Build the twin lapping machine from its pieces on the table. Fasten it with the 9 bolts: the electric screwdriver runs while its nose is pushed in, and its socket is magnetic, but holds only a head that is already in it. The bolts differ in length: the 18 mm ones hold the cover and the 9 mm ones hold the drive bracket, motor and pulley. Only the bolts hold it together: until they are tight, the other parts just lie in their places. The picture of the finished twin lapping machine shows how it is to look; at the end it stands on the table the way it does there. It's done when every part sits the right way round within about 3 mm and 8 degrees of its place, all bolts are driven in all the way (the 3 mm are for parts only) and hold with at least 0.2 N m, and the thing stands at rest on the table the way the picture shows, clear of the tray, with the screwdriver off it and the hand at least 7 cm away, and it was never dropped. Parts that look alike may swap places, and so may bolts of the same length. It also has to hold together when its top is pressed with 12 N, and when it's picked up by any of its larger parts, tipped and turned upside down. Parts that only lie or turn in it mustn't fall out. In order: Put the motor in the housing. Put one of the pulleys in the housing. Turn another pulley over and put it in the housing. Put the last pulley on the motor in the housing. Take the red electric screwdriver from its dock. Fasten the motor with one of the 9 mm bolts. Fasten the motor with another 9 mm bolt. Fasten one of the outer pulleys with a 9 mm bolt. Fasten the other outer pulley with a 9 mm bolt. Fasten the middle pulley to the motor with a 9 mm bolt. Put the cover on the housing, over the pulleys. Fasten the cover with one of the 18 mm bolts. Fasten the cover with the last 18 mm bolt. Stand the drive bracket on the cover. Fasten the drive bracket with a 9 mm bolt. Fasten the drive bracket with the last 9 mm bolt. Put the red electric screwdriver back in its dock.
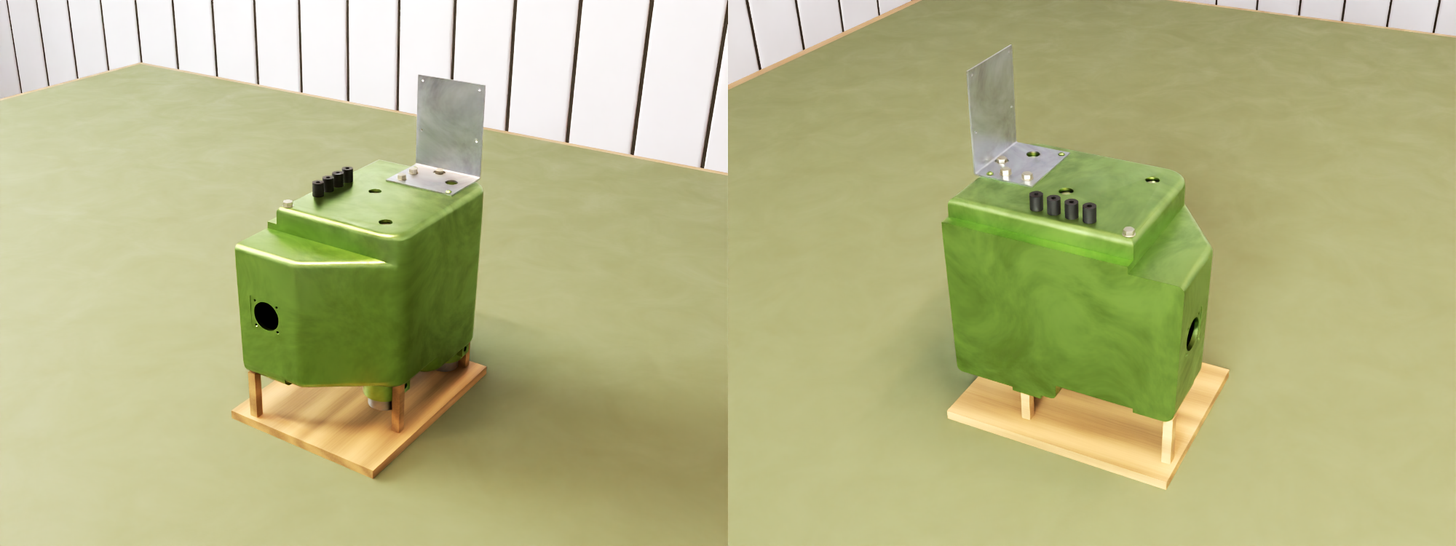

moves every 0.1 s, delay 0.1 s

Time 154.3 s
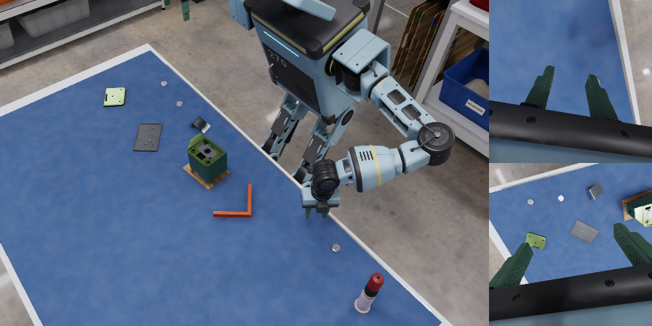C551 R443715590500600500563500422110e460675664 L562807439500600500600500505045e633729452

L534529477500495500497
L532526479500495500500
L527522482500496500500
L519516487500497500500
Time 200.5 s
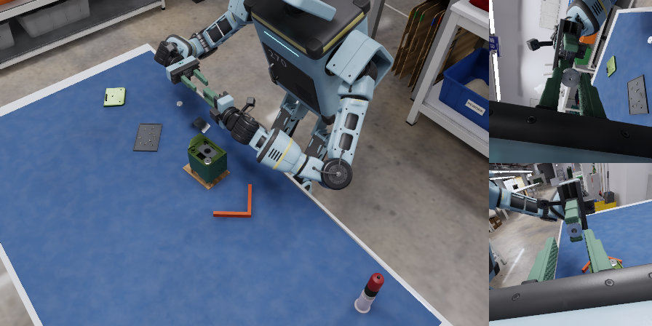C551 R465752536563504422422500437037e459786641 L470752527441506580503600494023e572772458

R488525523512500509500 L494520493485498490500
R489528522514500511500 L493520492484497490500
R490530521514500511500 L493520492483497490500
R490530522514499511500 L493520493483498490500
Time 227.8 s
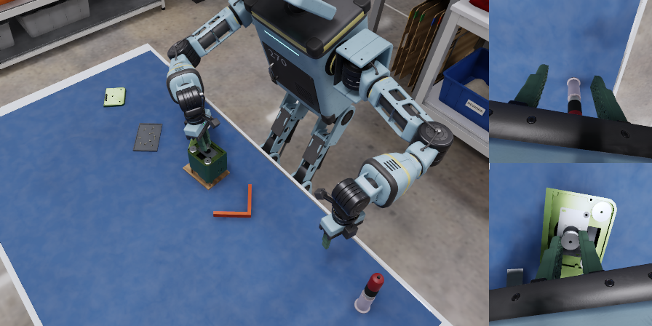C551 R469795506519598492464500407023e446758584 L568777401500600500586500551059e629725449

L536500465499487499500
L535501466499487499500e496497498
L533501468500488500500
L528500473500490500504
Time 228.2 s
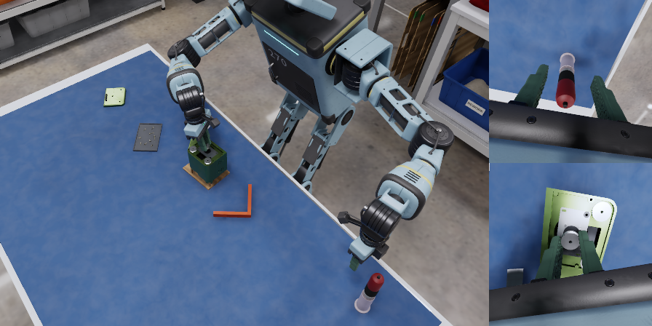C551 R469795506519598493463500407023e446758584 L584777386500600500574500567059e628725449

L519501482499493500504
L510500489499496500497
L505500495
L501500499
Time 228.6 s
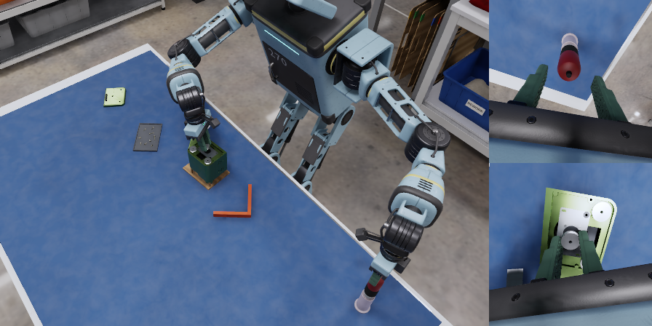C551 R469795506519598493464500407023e446758584 L593777378499600500566500575060e626725448

hold
hold
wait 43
R500501500
R500503499
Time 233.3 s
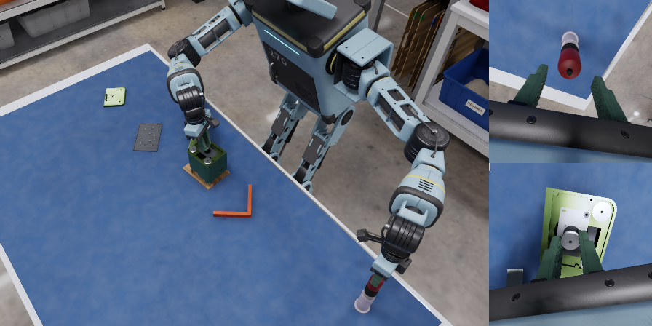C551 R469795506519598493464500407023e446758584 L593777377500600500566500575060e625725447

R499504499
R499505499
R500505500
R501505500
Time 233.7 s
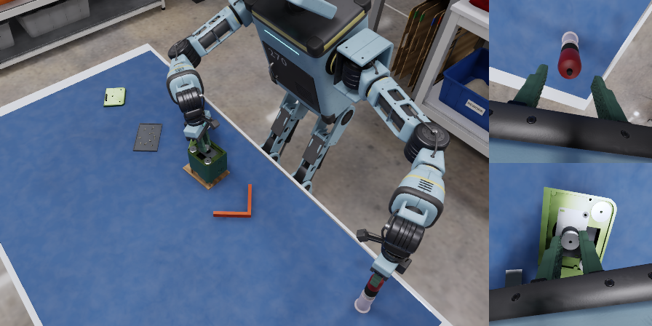C551 R468796505519598493463500407023e447758584 L593777377500600500566500575060e625725447

R501504500
R500500500
hold
hold
hold
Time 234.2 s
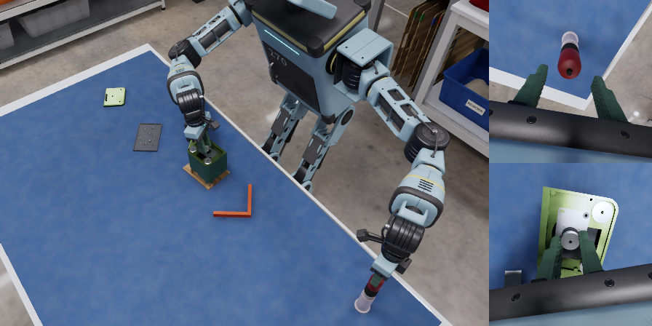C551 R468797505519598493464500407023e447758584 L593777377500600500566500575060e625725447

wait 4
R501500499500499500500
R501501499
R501502499
R501502499
R502502499
hold
R503502499
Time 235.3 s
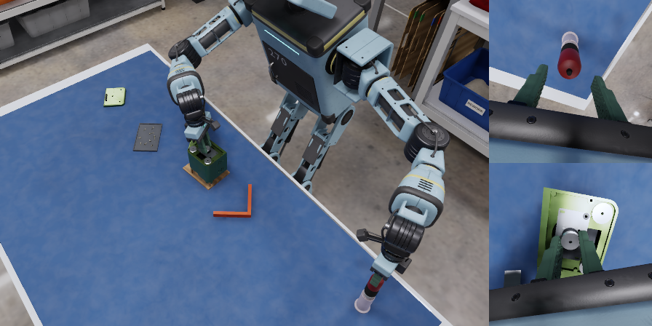C551 R469797505519598493464500407023e447758584 L593777377500600500566500575060e625725447

R503502499
R503502499501500502500
R502502499502500505500
R500501500503500508500
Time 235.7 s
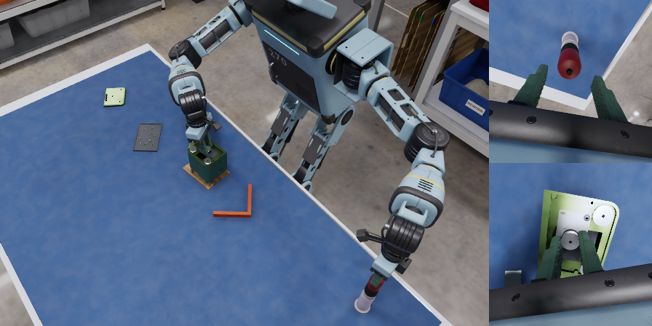C551 R469798505516598494464500407023e447758583 L593778377500600500566500575060e625725447

R500502500504500509500
R499502500504500509500
R499501500503500508500
R499501500502500506500
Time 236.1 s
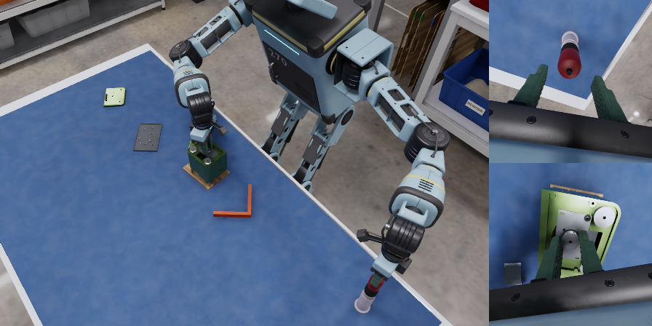C551 R469798505504600499464500407023e448756580 L593778377500600500566500575060e625725447

R499502500
hold
hold
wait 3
Re492483499
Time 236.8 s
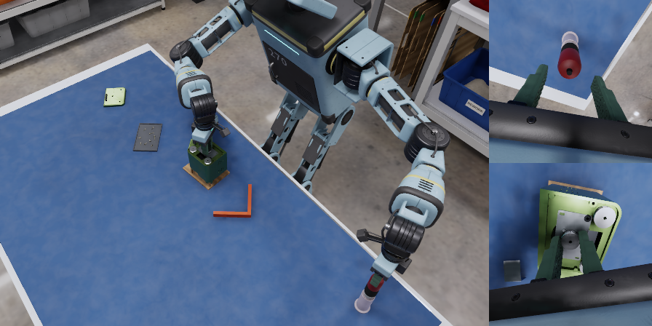C551 R469799505500600500464500407023e449755578 L593777377500600500566500575060e625725447

R499500500500500501515
R499500500500500500511
hold
hold
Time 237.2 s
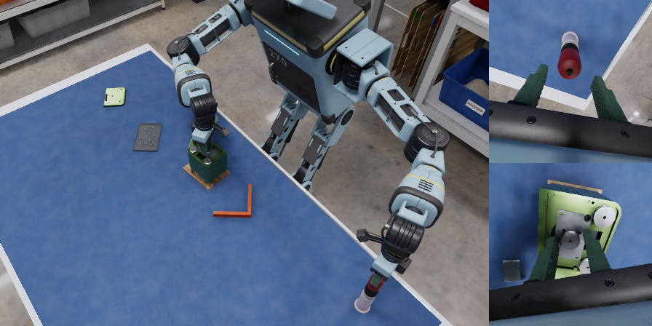C551 R469799505499600500464500407034e447751578 L593778377500600500566500575060e625725447

hold
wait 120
L500502500
L499507500
L499515500
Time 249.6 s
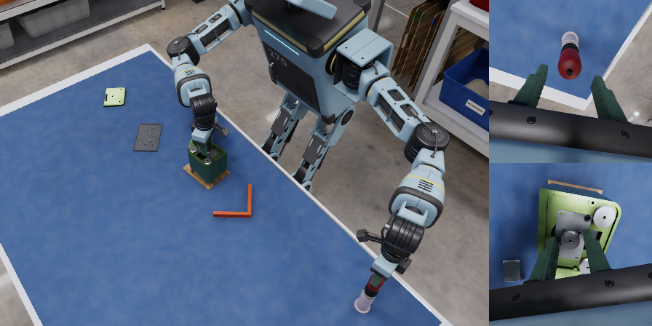C551 R469799505500600500464500407034e447751578 L593778377500600500566500575060e625725447

L499523500
L499528500
L499530500
L499528500500500500492
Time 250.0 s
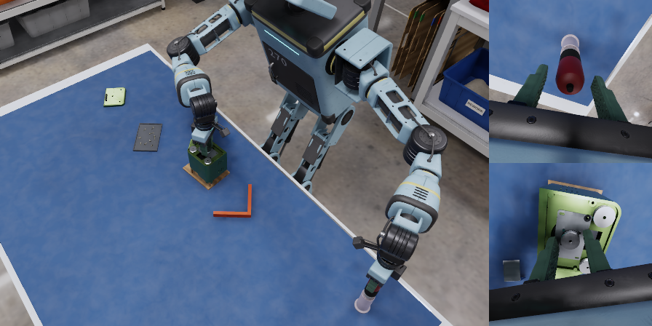C551 R469799505500600500464500407034e447751578 L593788377500600500566500575060e625727447

L500522500
L501515500500500500493
L501509500
L500505500
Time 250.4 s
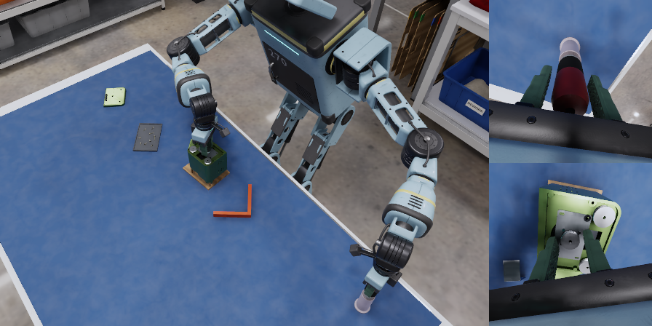C551 R469799505500600500464500407034e447751578 L593797377500600500566500575050e624730447

L500503500
hold
hold
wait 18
L500500500500500500460
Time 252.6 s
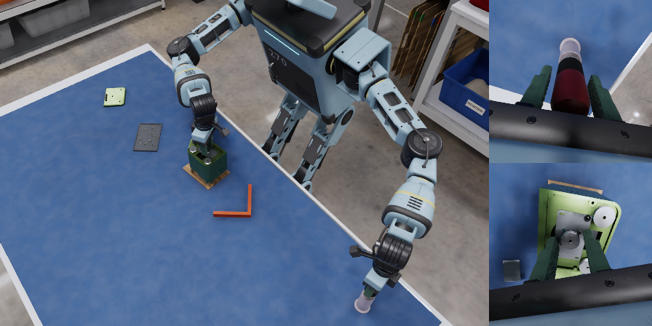C551 R469799505500600500464500407034e447751578 L593798377500600500566500575050e623730447

L500500500500500500460
L500500500500500500460
L500500501500500500490
L500500501500500500490
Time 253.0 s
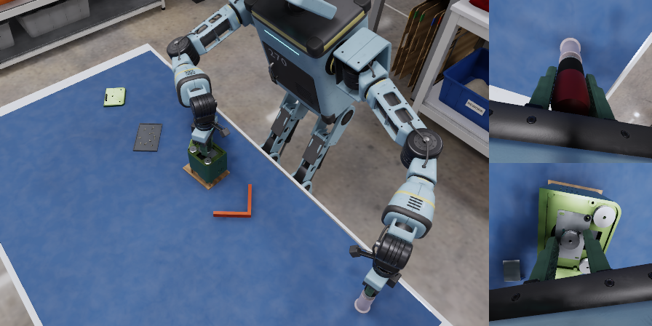C551 R469799505500600500464500407034e447751578 L593798377500600500566500575037e623730447

L500500500500500500490
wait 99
R500499500 L500498501
R500496500 L500494501
R500491500 L500486501
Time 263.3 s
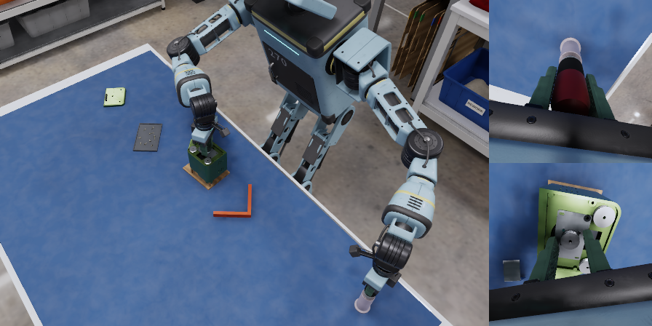C551 R469798505500600500464500407034e447751578 L593798377500600500566500575037e624730447

R500486501 L501477500
R500483501 L500470499
R499481500 L499468500
R500483500 L498468501
